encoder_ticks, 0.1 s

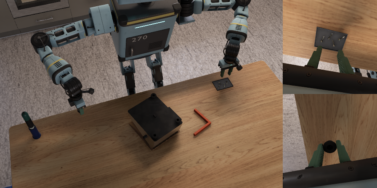R joints 60 89 -56 114 83 -77 103, 354 -481 920, 1 0 -100, 97 23 0, 32. L joints 115 85 -125 120 -104 66 38, 330 434 860, 0 0 -100, 0 -100 0, 40. Torso joints 471. Base. Camera 1402 -428 2300, -59 17 -79, 31 95 -2
2729,3059,1409,3350,2994,1167,3215,32,3361,3016,625,3417,862,2800,2479,40,471,0,0,2048

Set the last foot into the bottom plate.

2856,3008,1332,3391,2985,1100,3243,0,3357,3013,622,3413,862,2794,2479,40,472,0,0,2048
